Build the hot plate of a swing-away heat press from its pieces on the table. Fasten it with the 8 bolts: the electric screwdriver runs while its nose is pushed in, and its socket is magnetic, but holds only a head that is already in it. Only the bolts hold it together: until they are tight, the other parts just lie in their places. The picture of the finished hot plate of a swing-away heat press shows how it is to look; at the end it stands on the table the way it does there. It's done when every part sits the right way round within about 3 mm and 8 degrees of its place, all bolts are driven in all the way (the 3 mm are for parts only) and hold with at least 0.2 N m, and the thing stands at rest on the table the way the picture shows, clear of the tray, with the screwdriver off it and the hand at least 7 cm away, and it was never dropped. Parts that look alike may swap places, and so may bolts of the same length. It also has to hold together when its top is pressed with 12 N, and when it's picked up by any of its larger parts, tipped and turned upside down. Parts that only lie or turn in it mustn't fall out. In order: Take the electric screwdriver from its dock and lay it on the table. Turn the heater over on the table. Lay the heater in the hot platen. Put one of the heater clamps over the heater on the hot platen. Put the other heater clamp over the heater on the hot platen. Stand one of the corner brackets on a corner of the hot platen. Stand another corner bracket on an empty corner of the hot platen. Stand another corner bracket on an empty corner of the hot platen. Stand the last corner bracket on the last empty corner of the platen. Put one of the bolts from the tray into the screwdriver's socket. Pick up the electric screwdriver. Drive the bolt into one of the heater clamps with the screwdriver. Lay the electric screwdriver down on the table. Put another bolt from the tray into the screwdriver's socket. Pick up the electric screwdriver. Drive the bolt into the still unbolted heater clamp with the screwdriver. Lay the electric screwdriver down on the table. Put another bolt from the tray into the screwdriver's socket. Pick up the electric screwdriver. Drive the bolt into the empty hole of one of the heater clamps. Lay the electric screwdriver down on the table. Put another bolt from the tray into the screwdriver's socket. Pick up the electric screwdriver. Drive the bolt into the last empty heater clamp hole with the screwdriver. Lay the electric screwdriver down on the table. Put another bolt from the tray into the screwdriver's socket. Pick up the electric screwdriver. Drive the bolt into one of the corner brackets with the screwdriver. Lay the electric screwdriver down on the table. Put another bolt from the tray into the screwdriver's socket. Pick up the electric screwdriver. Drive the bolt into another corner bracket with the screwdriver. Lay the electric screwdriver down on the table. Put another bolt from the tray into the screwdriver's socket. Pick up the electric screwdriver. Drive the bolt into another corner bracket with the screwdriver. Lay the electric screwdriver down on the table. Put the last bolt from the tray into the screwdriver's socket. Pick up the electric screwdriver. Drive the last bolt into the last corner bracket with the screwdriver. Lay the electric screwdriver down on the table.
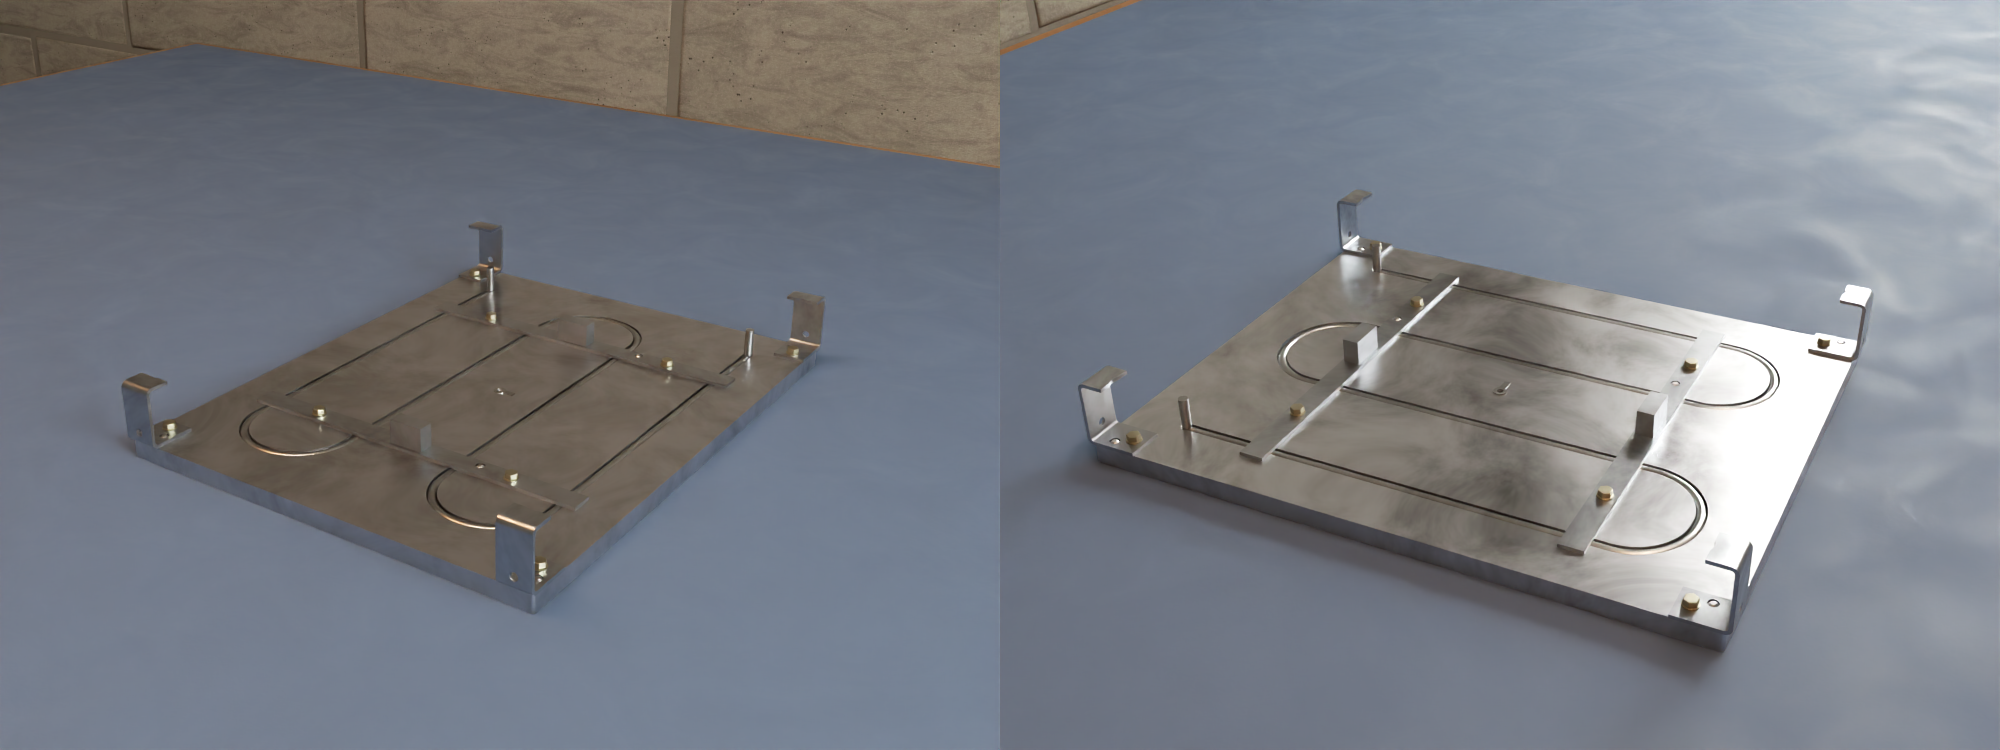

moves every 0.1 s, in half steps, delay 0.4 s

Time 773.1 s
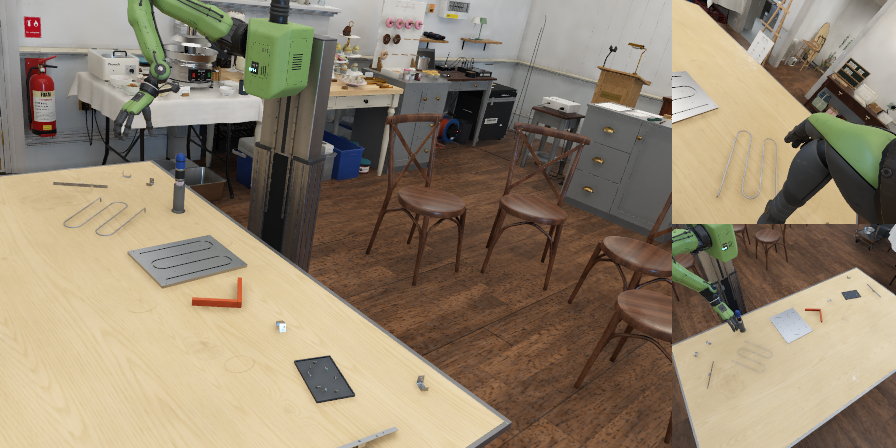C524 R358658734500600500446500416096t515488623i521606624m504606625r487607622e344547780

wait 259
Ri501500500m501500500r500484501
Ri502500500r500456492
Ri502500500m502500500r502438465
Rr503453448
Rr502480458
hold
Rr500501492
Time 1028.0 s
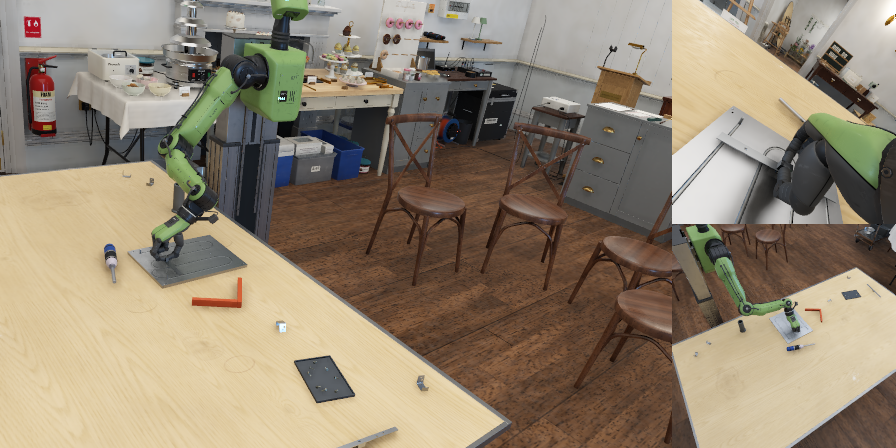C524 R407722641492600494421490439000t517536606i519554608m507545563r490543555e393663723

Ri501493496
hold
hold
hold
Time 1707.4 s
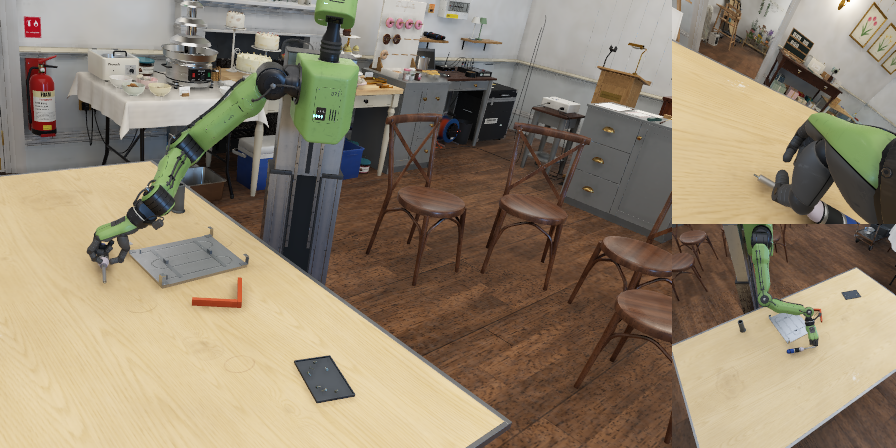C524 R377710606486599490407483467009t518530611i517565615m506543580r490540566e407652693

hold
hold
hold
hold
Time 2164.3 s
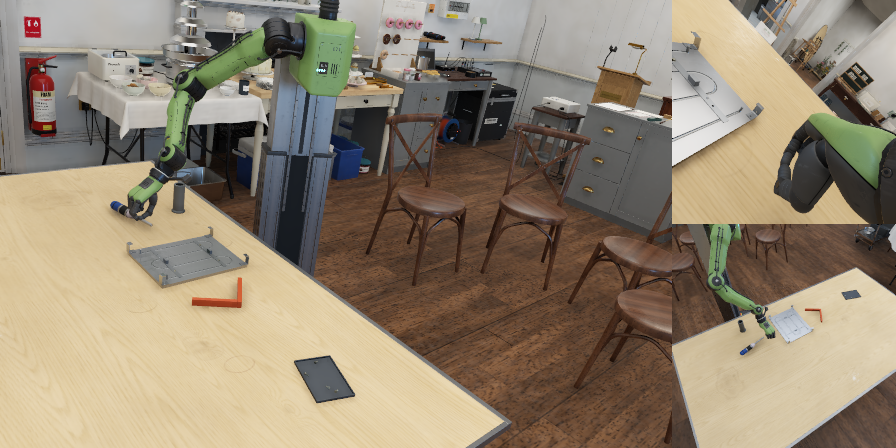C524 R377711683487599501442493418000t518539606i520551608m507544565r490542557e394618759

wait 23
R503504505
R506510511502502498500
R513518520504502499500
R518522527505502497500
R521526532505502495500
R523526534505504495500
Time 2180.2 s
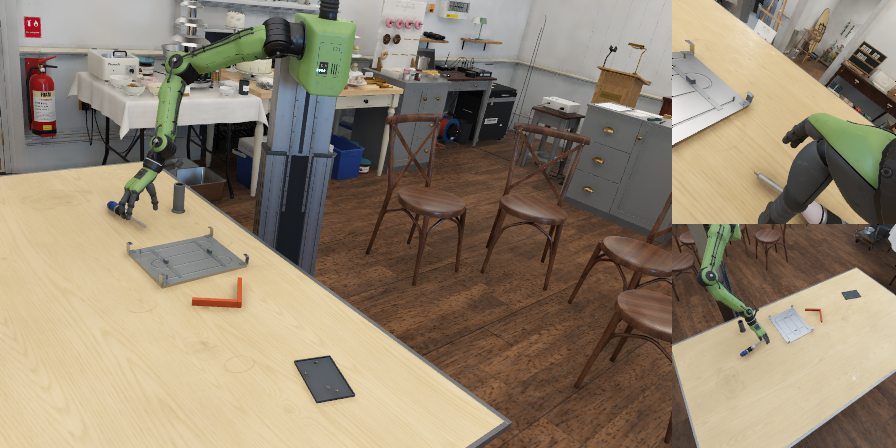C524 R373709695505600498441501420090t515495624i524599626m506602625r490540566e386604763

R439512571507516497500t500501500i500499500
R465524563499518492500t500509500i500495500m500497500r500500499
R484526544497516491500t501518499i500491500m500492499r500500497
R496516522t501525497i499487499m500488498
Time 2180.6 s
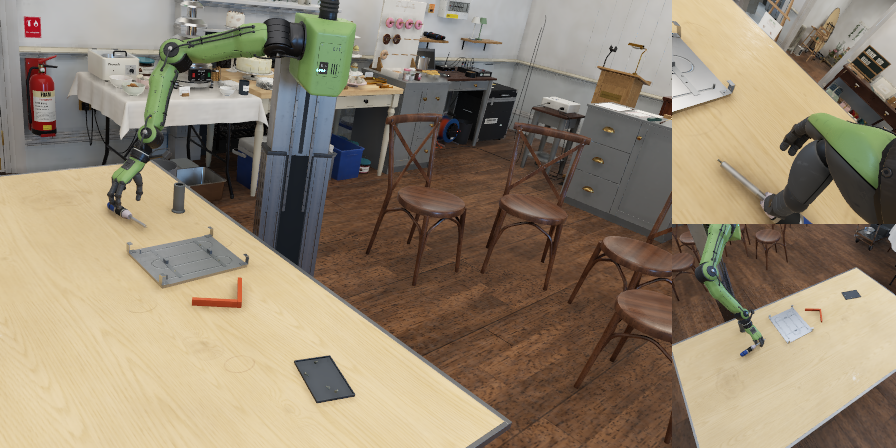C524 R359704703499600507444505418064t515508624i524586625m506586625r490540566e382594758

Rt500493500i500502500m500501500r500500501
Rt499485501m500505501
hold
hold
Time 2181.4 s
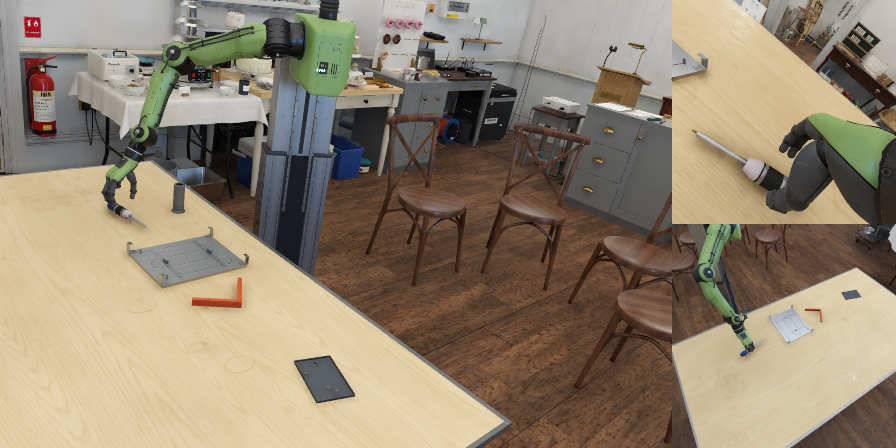C524 R353709714505600507435508425057t515511624i524583625m506583625r490540566e383597764

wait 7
R500506498498500500500
R500516498498500502500
R502528498495500503500
R502538500495498503500
R502540500495498503500
R500534500
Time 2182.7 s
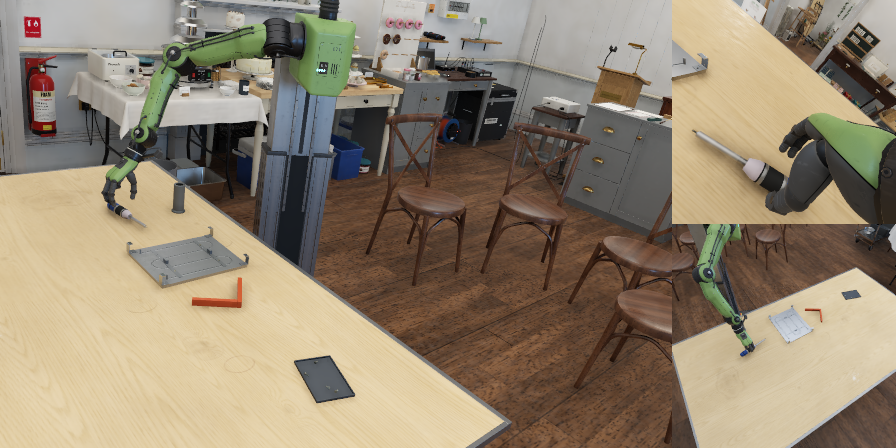C524 R353710714505600506435507425058t515510624i524583625m506583625r490540566e384598764

R502526500498500502500
R502520500
R502514500
R500506500500500502500
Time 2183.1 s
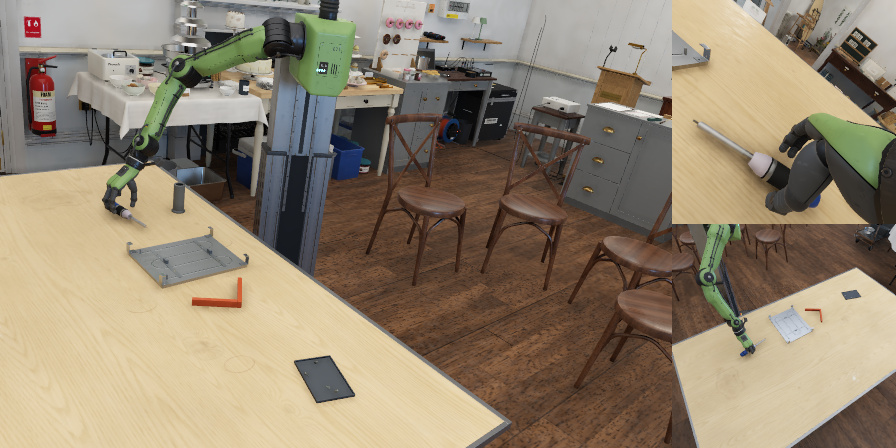C524 R353717714502600503435504424058t515510624i524583625m506583625r490540566e388608767

hold
hold
hold
hold
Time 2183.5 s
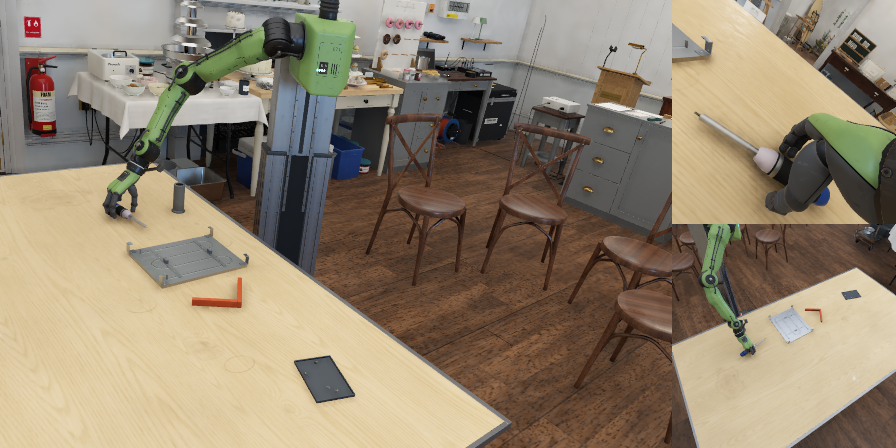C524 R353721714502600502435503424058t515510624i524583625m506583625r490540566e392613767

Rt500506500i500495500m500495500
hold
Rt500506500i500495500m500495500
Ri500499500m500499500
Rt501512499i500494500m500495499r500500498
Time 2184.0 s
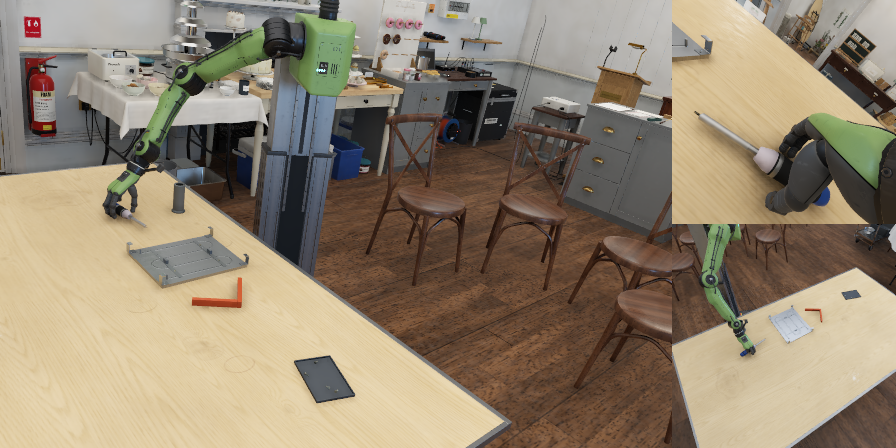C524 R353721714501600502435502424058t515511624i524583625m506583625r490540566e392614767

Rt502522495i499489498m500489497r500500497
Rt502521495i499488498m500489497r500500497
Rt502522493i499488497m499488497r500500497
Ri499488497m499489497r500500497
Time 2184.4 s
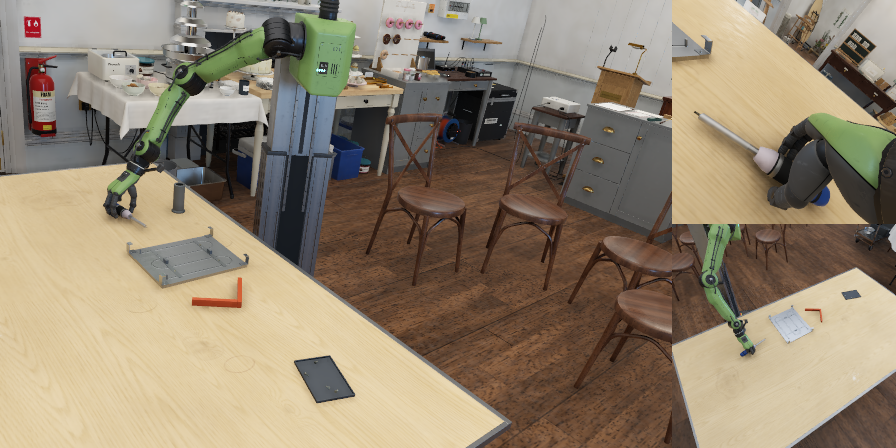C524 R353721714501600502435502424046t515517624i524578625m506578625r490540566e392613767

Rt502521493i499486497m499487497r500500497
Rt502523493i499486497r500501497
Rt502523492m500487497r500501497
Rt502524492
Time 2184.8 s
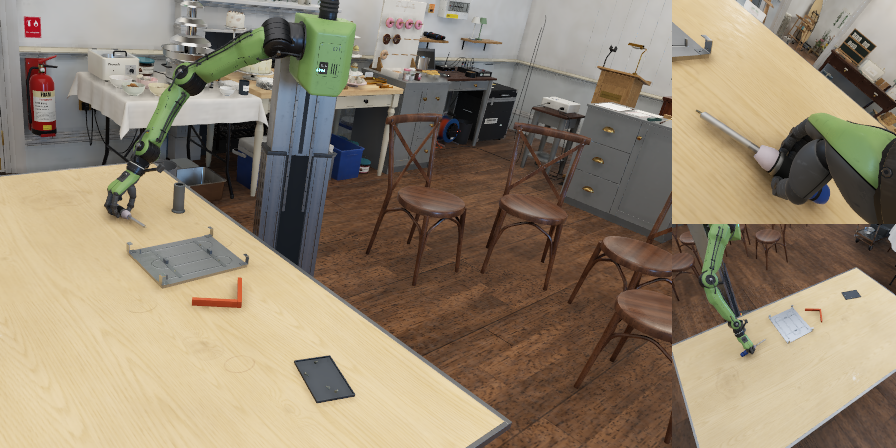C524 R353721714501600502435502424027t516529622i523571625m506571624r490540562e392614767

Rr500501498
hold
Rr500501499
Rr500501499
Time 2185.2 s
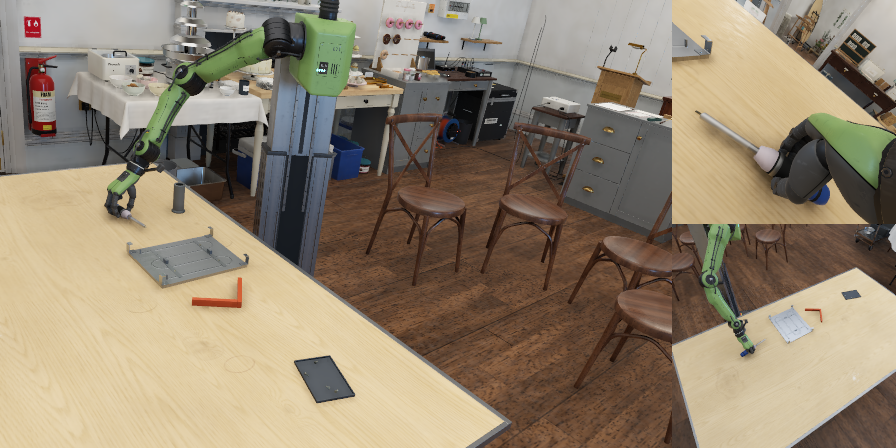C524 R353721714501600502435502424026t516529623i523570625m506570624r490541558e392613767

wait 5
R500492500
R500484500500500498500
R500472498502500498500m499487495
R500460498504500499500
R500460498
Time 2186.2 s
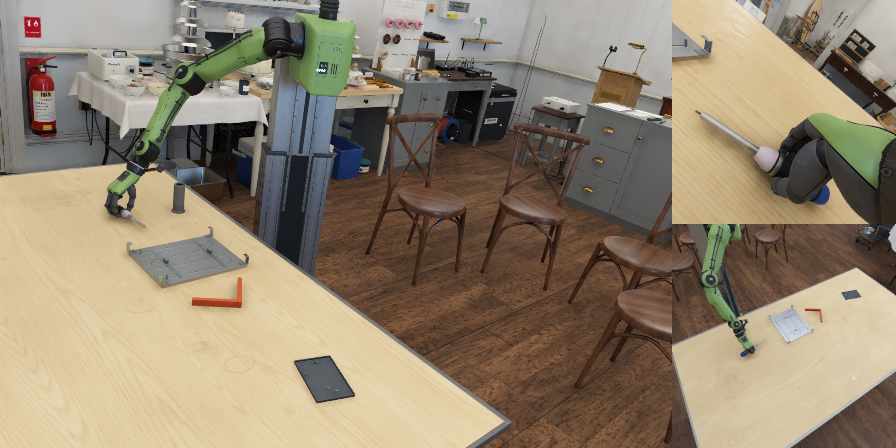C524 R353721714501600502435502424026t516529623i523570625m506570625r490543556e392613767

R500468500502500498500
R500480500
hold
R502496500500500500500
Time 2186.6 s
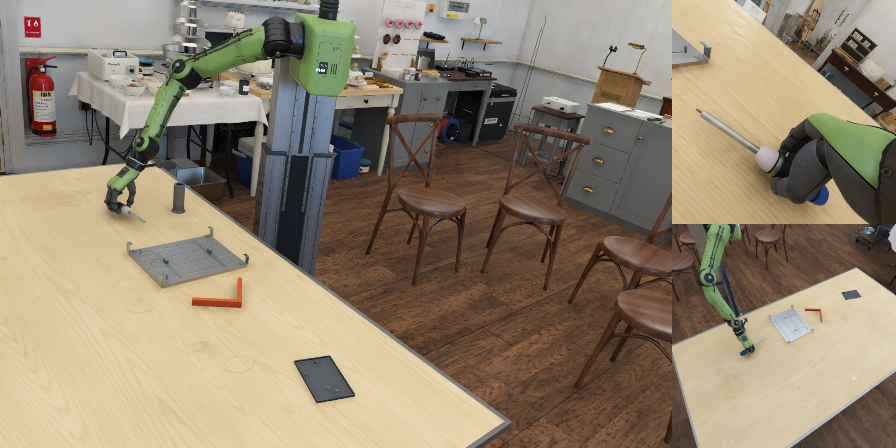C524 R353716714502600504435504424026t516529623i523570625m506570625r490543556e388607767

hold
hold
hold
hold
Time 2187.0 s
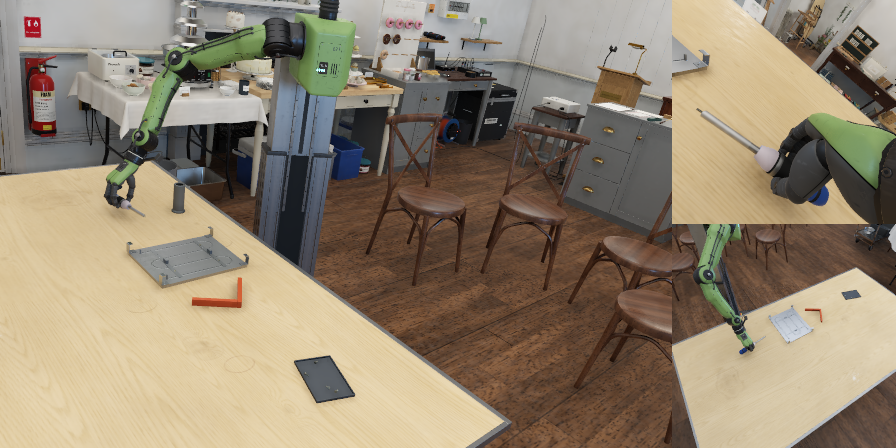C524 R353712714503600505435506424026t516529623i523570625m506570625r490543556e385601765

hold
hold
hold
hold
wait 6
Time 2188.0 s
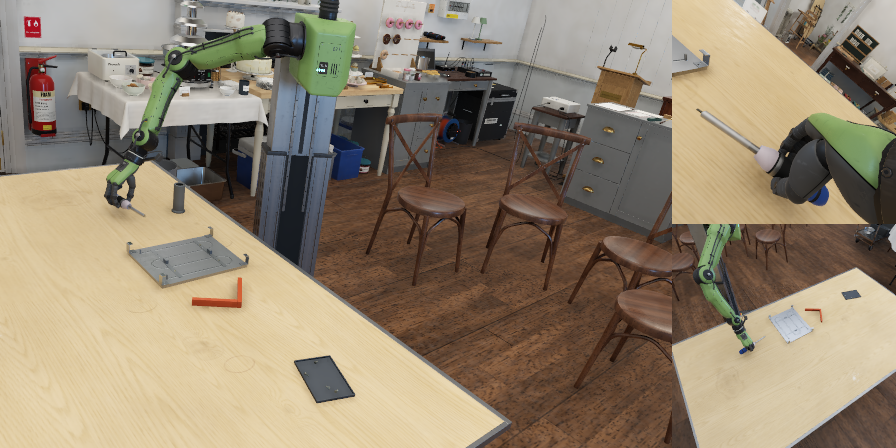C524 R353712714503600505435506424026t516529623i523570625m506570625r490543556e385601765

Rm500487495
hold
hold
hold
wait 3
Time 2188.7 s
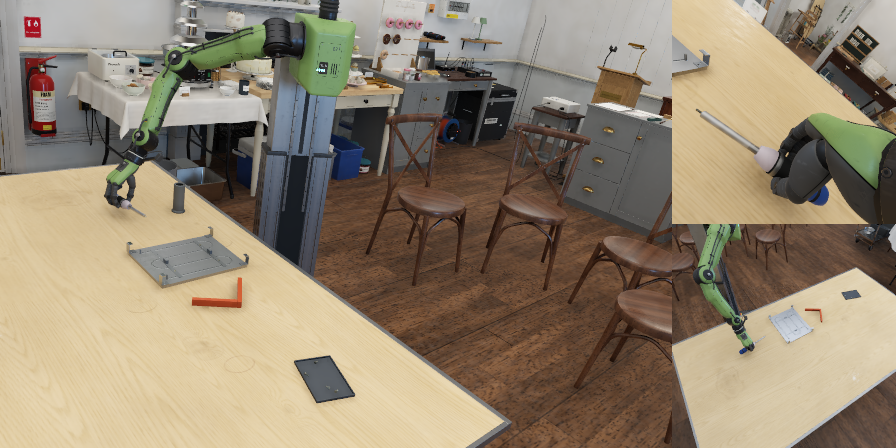C524 R353712714503600505435506424026t516529623i523570625m506570625r490543556e385601765

hold
hold
hold
hold
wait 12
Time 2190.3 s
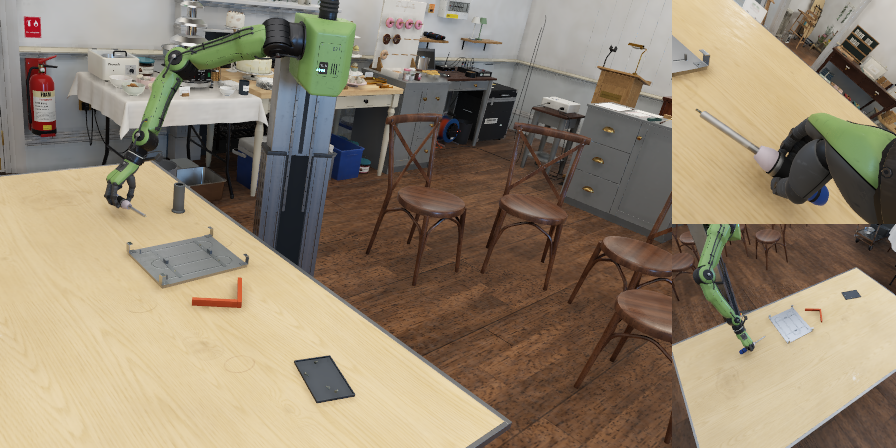C524 R353712714503600505435506424026t516529623i523570625m506570625r490543556e385601765

hold
hold
hold
hold
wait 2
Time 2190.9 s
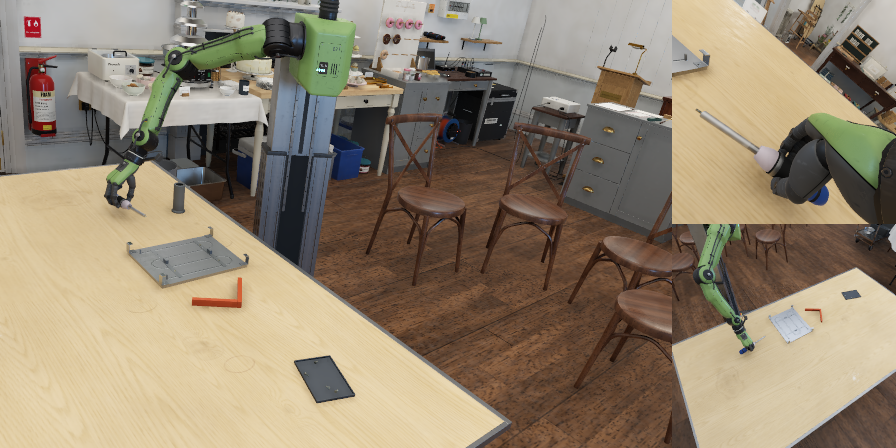C524 R353712714503600505435506424026t516529623i523570625m506570625r490543556e385601765

hold
R500490502502502500500
R499470504504502499500
R500458498508498499500
R505464481508484501500
R509478469505470505500
R509488469505464507500
R509492473505464509500
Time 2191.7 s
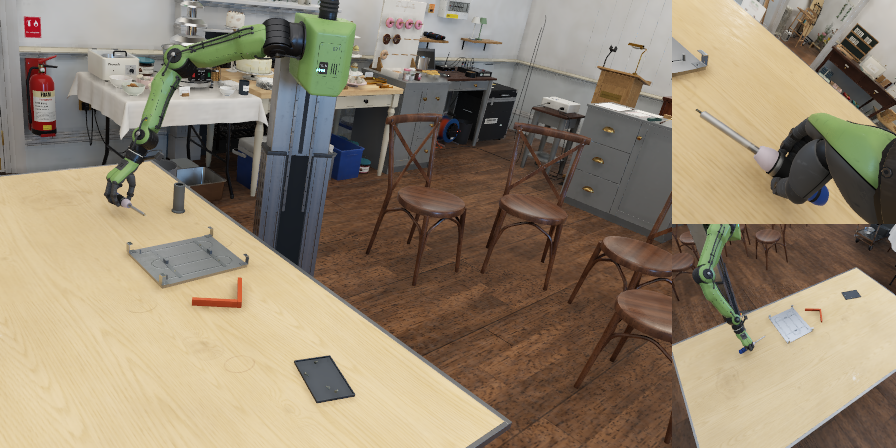C524 R353709714503600507435507425026t516529623i523569625m506570625r490543556e383598764

R508492475503464509500
R507492473503462509500
R509492473503462509500
R509492471501462508500
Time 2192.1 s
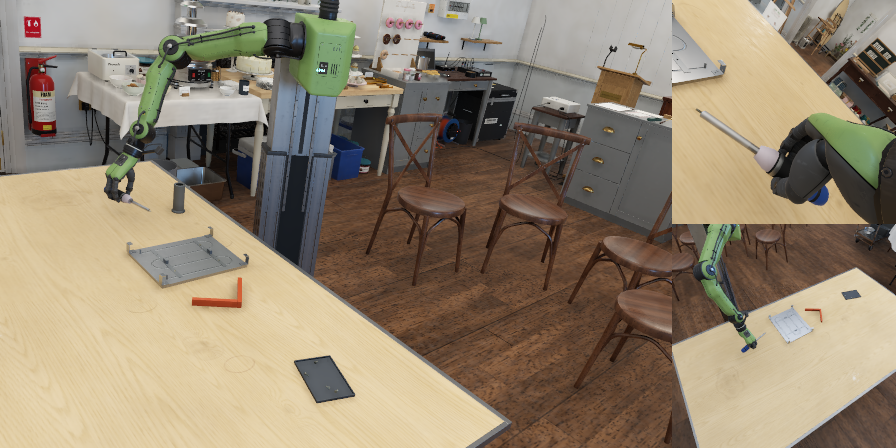C524 R354704710499599512448510415026t516529623i523569625m506570625r490543556e381591758

R509490471500464510500
R509490471500464510500
R511490473498464510500
R511490473498464510500
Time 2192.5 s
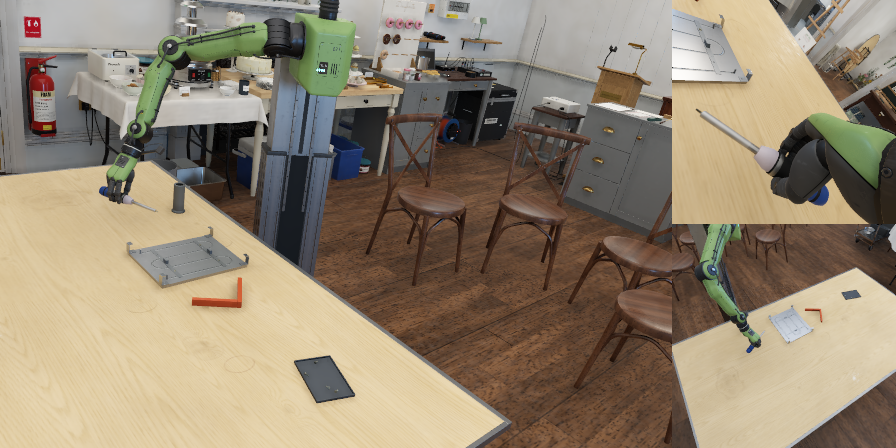C524 R355703704489599513472510404026t516529623i523569625m506570625r490543556e381592756

R510490475498464510500i498488497m500487494
R511490473498464510500
R511490471498464512500
R511490471496464511500m499487495
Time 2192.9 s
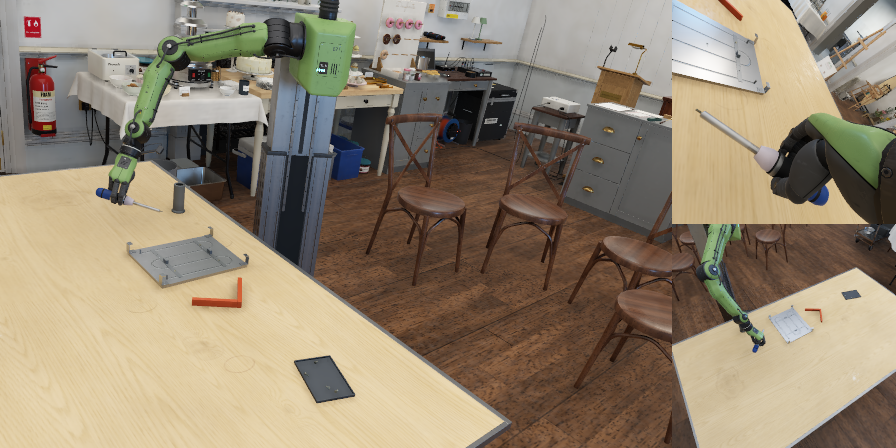C524 R356701698479597509498509400026t516529623i523569625m506570625r490543556e381592755

R511490473496464511500
R510490475496464511500
R510488475494464511500
R513488474492466511500
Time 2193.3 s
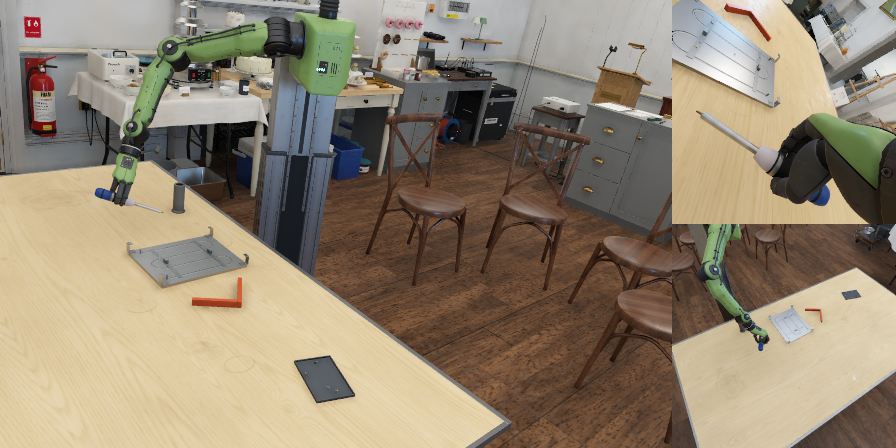C524 R357699692470595501523508403026t516528623i523570625m507569624r490543556e382592753

R515488474492466511500
R516488476490466510500
R516488476490464510500
R517486474488466510500
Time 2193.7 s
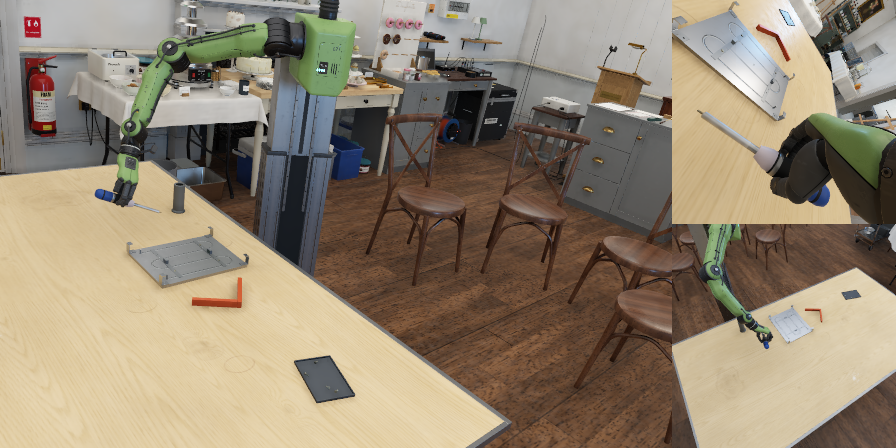C524 R359697686464593489547508412026t516528623i523570625m507569624r490543556e382593752

R519486475488466512500
R519484475486466512500
R520482477486466510500
R520482477484468509500t500524491
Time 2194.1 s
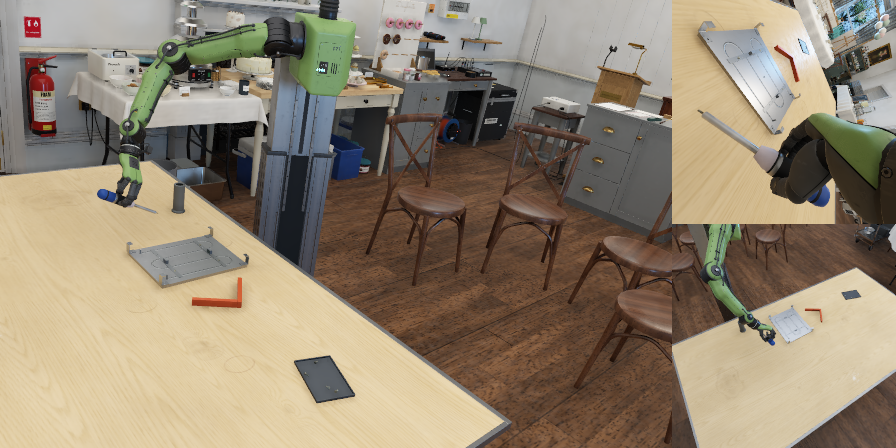C524 R362695680461588474567508426026t517528623i523570625m507569624r490543556e382594751

R520482479482468509500
R522484479480468509500
R524482480480470509500
R526480480478470508500
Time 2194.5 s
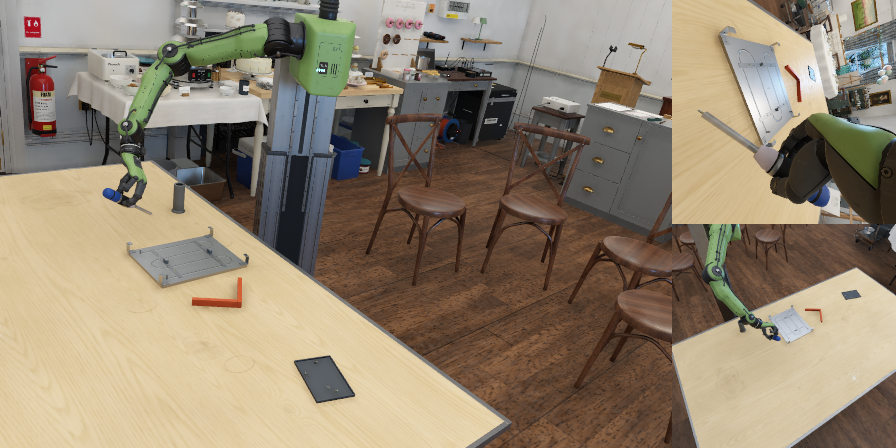C524 R366692674463582456582507444026t517529623i523570625m507569624r490543556e383595750

R528480480478470508500
R529480485479474506500
R524484488481480503500
R519486493486484502500
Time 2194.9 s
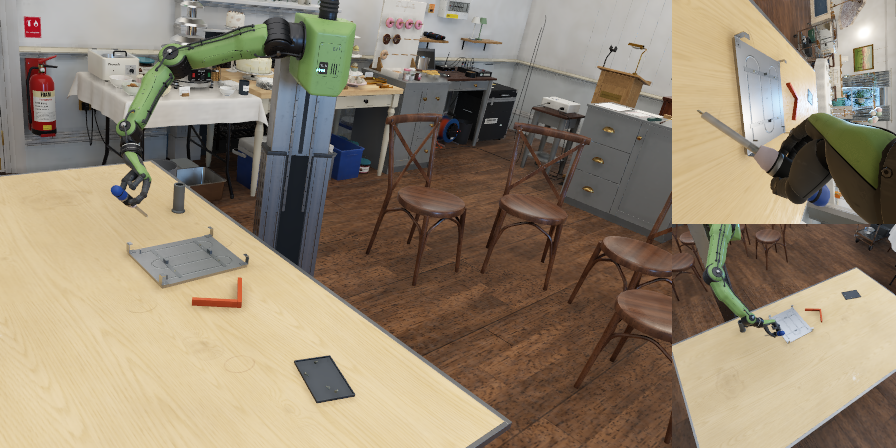C524 R370688669470573438593507463026t516529623i523570625m507569624r490543556e383597750

R515488493487486502500
R515488493487486502500
R517490495486486502500
R519488495486486502500i500488497
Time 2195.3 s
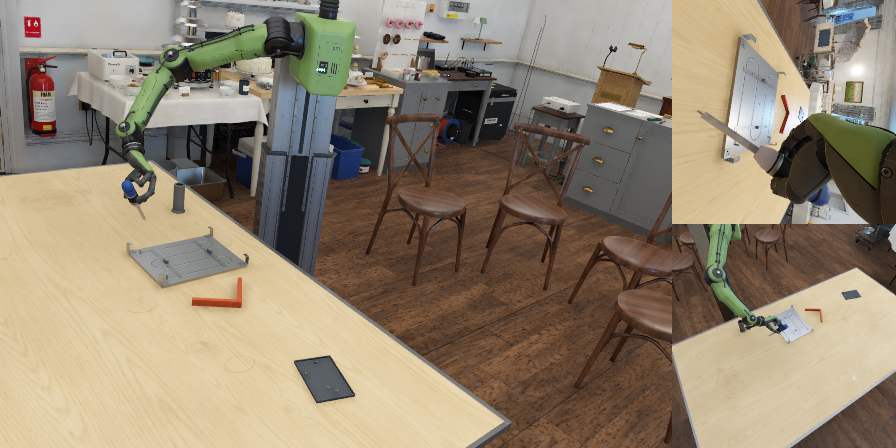C524 R376684664479561423598507480026t516529623i523570625m507569624r490543556e385600750

R519488495486486502500
R517486497486486500500
R519488497486488500500
R521488497486488500500
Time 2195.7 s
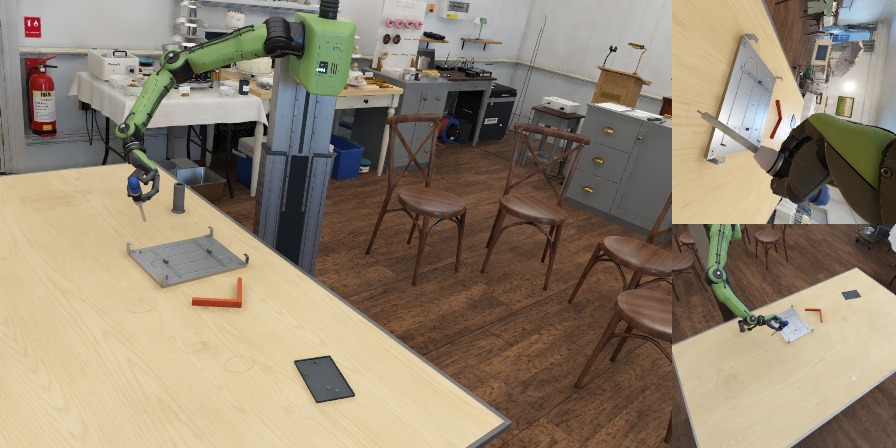C524 R379681663487553416599507489026t516529623i523570625m507569624r490543556e385601750

R523486498486488500500
R521484497484490499500
R521484497484490499500
R520484499484488497500
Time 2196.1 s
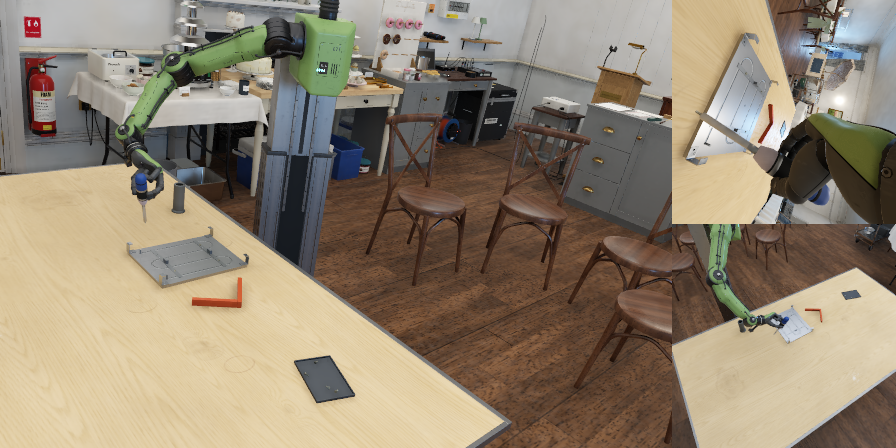C524 R383678662495544410600507498026t516529623i524569625m507569624r490543556e386604750

R520484499484488497500
R520484499482488497500
R526478500478488498500
R528478503478488496500
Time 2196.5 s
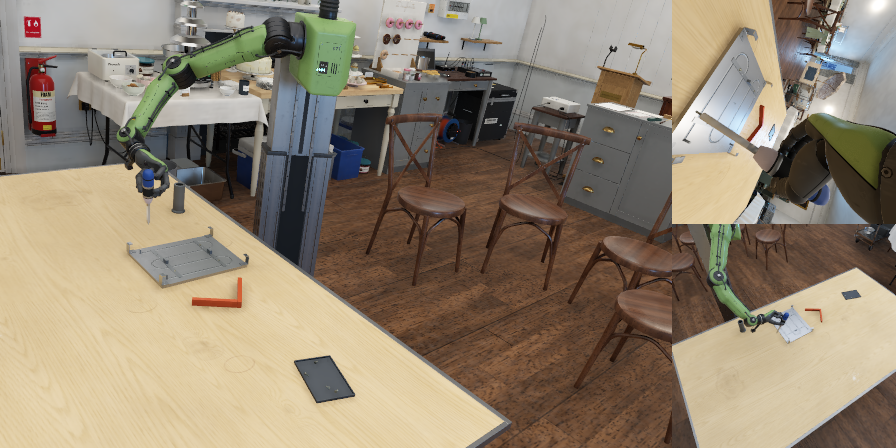C524 R388675661502534406600507504026t516529623i524569625m507569624r490543556e387605750

R518486503486494498500
Ri498488497
hold
hold
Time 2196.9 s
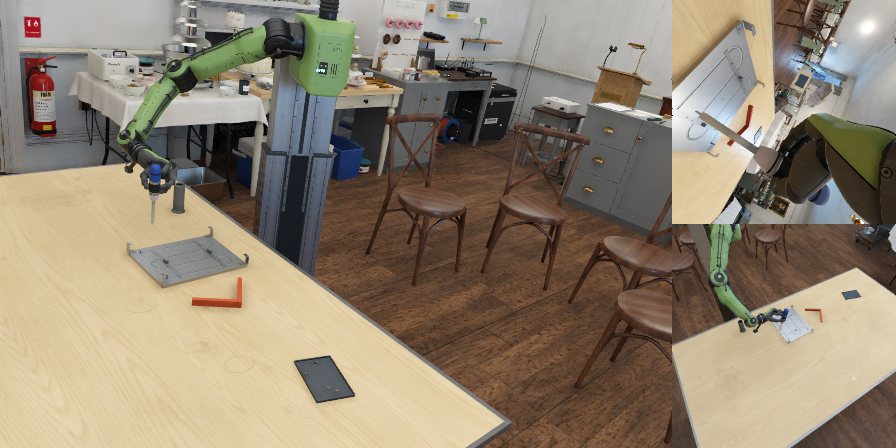C524 R393671661511521403599507513026t516529623i524569625m507569624r490543556e388608750

Rt500524491
hold
R500506500
R500520500e498522498
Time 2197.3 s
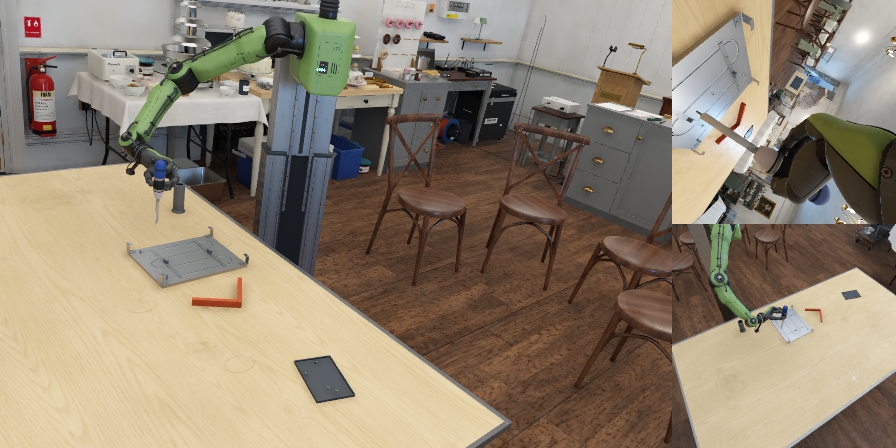C524 R395670661514515402599506515026t516529623i523570625m507569624r490543556e389609751

R500534500e498536500
R500534500e498536498
R500524498
hold
R502498500
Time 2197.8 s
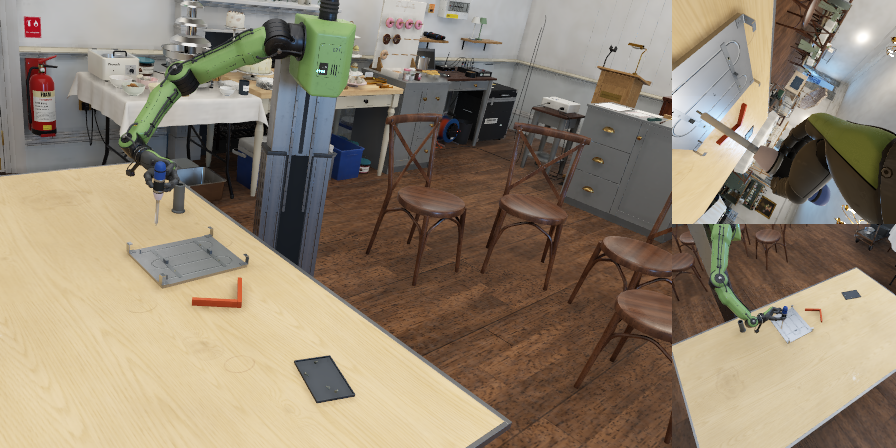C524 R395671661514515402599506515026t516529623i523570625m507569624r490543556e389611751

hold
hold
hold
hold
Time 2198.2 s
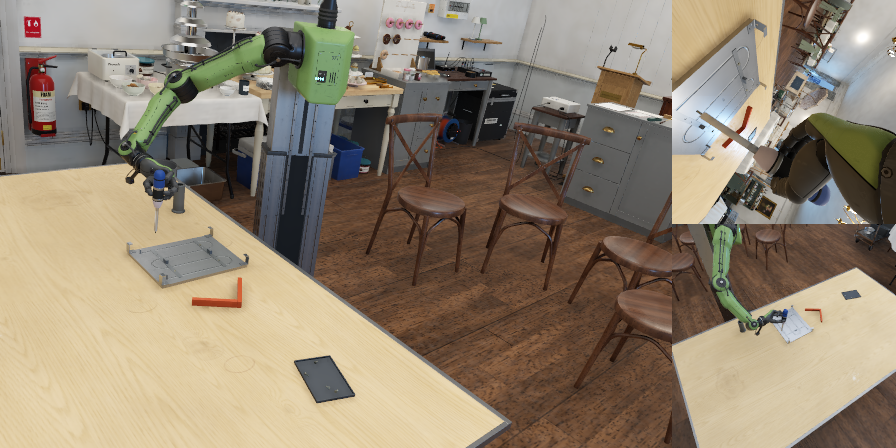C524 R395677661514515402599506515026t516529623i523570625m507569624r490543556e389617750

hold
hold
hold
hold
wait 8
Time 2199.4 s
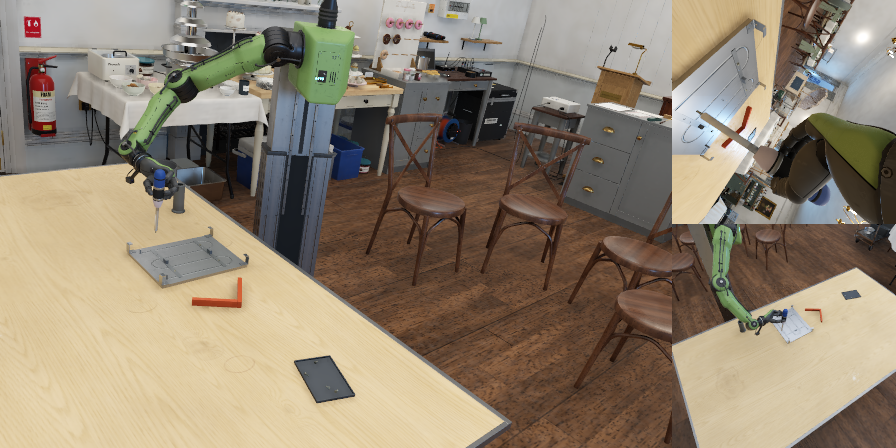C524 R395677661514515402599506515026t516529623i523570625m507569624r490543556e389617751

hold
hold
hold
hold
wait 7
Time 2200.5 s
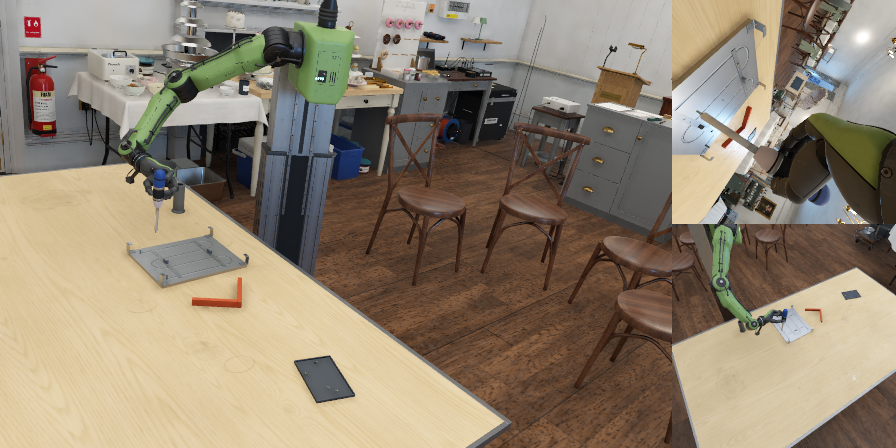C524 R395677661514515402599506515026t516529623i523570625m507569624r490543556e389617750

hold
hold
hold
hold
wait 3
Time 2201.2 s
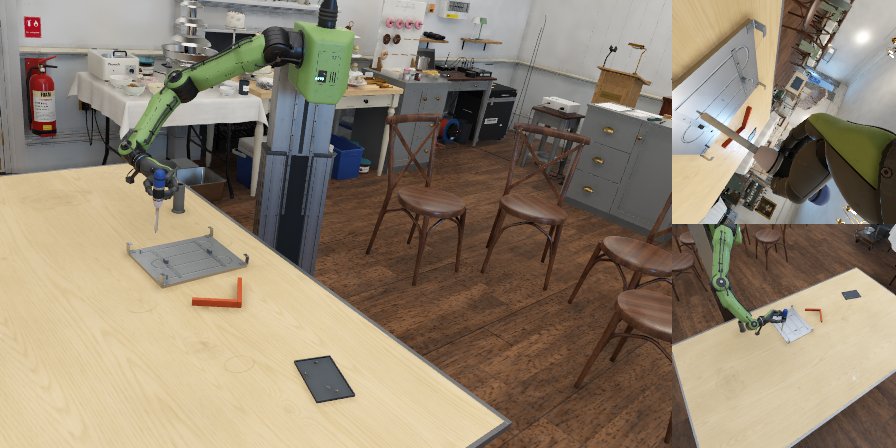C524 R395677661514515402599506515026t516529623i523570625m507569624r490543556e389617751

hold
hold
hold
hold
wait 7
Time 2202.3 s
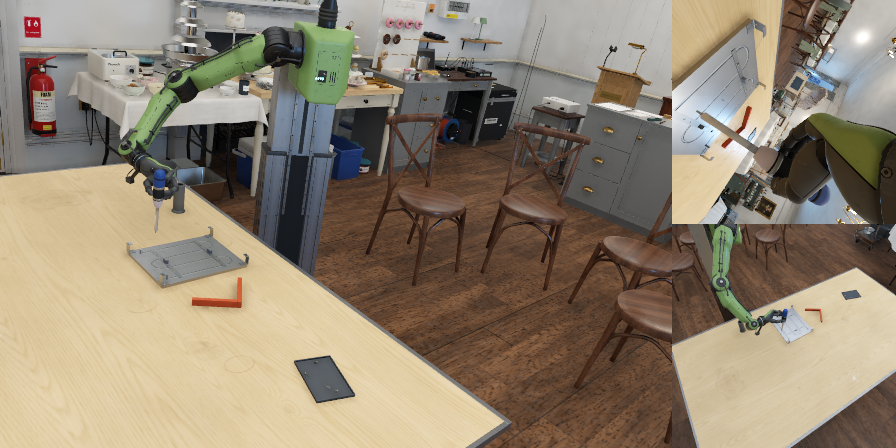C524 R395677661514515402599506515026t516529623i523570625m507569624r490543556e389617751

hold
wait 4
Rt499524491
R503500492500502502500
R505504481499506504500
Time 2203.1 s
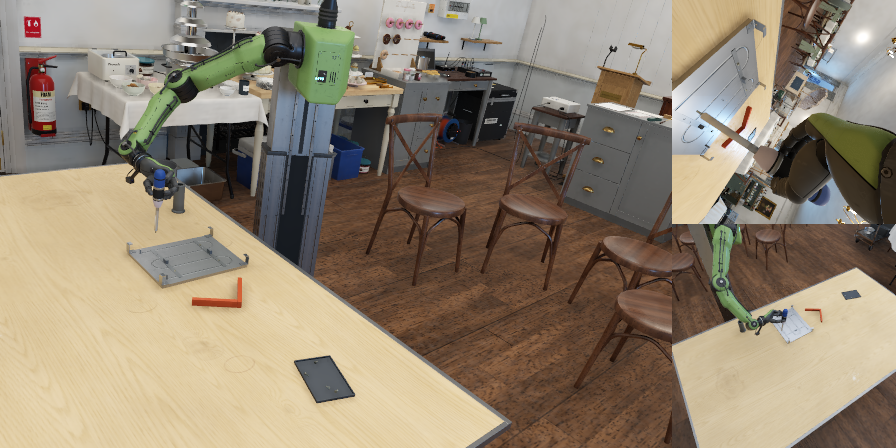C524 R395677661514515402599506515026t516529623i523570625m507569624r490543556e389617751

R512508468497512506500
R517512460497516508500i499489498
R521516459497518506500t501524491
R523520461497520506500
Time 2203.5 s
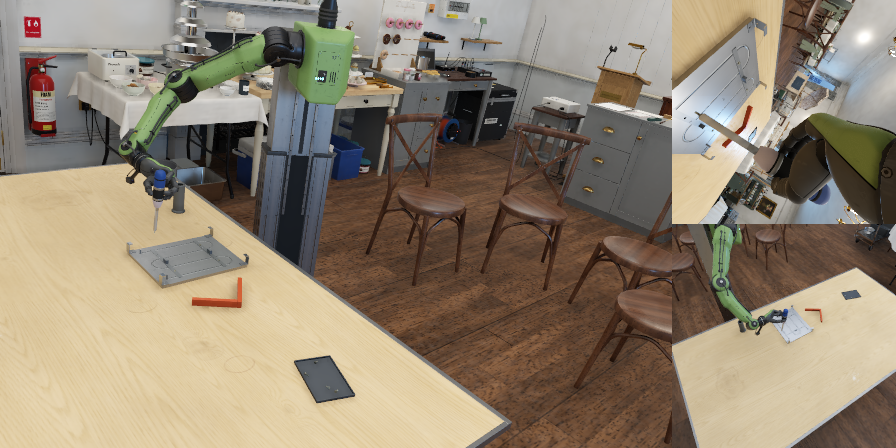C524 R395677660513515402599507514026t515529623i523569625m507569624r490543556e389617750

R523520470497518504500i499488497
R522520477500514502500
R517518485500512502500
R512516488500510502500
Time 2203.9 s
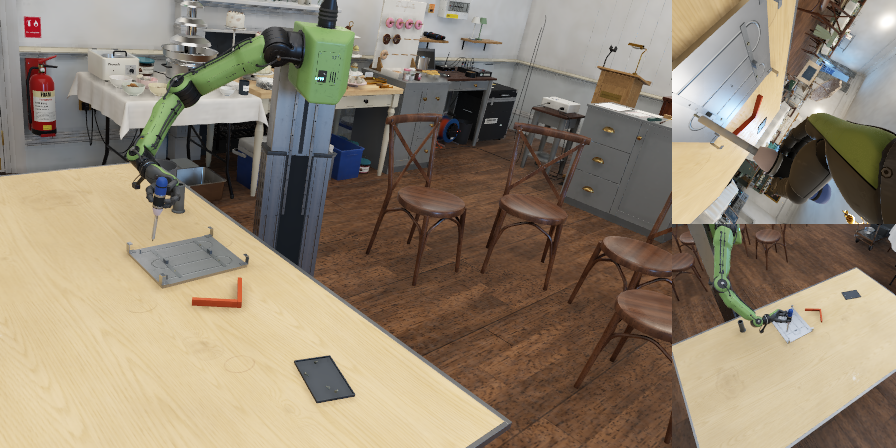C524 R398680652501513401599512502026t515529623i523570625m507570624r490543556e391620750

R507514493500508502500
R507510495500506500500
hold
hold
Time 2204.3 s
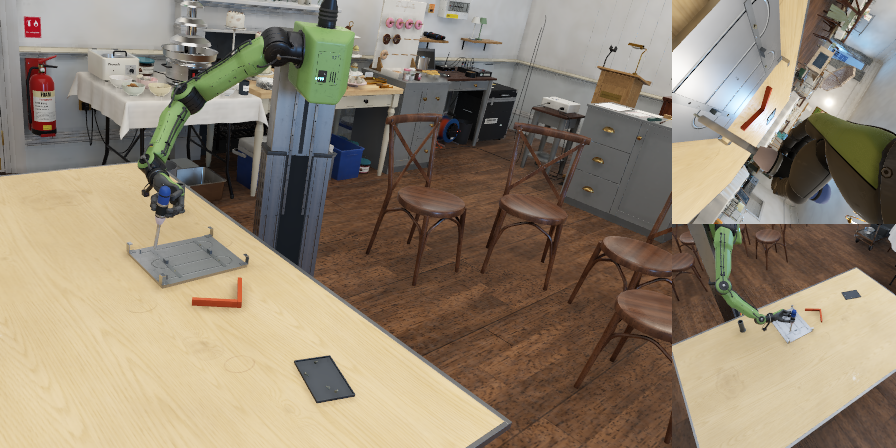C524 R401684647490512401599514492026t515529623i524570625m507570624r490543556e395626750

R500498500
Rt502524491
hold
hold
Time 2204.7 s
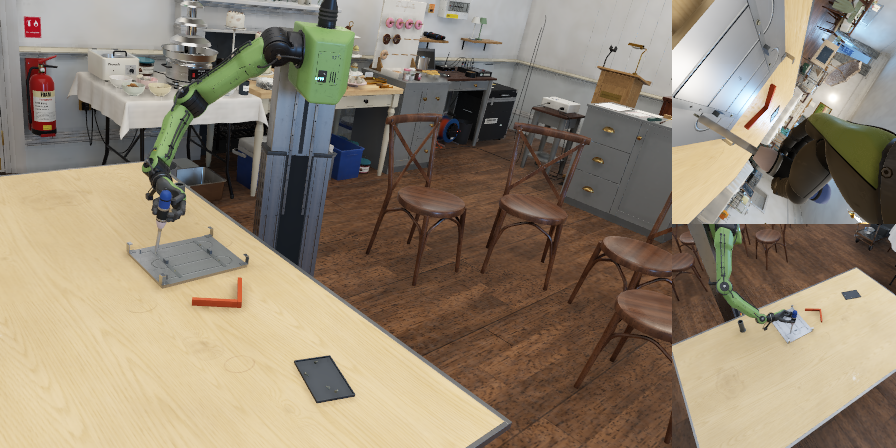C524 R402686646486512402598514488026t515529623i524570625m507570624r490543556e397629751

hold
hold
hold
hold
